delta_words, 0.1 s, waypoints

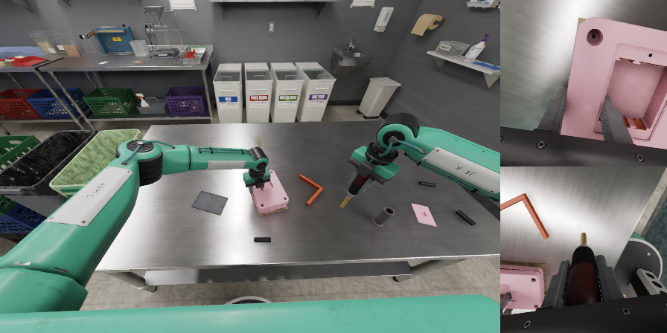R 351 444 347, -1 100 -1, 53 0 -85, 30. L 29 651 481, 1 100 4, 95 -2 30, 39. Base. Camera 710, 0 72 70, 100 0 0

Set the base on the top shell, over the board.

R up 1 tipaway 0 close 20 L left 1 down 1 near 2 tipaway 0 close 19 B500501500
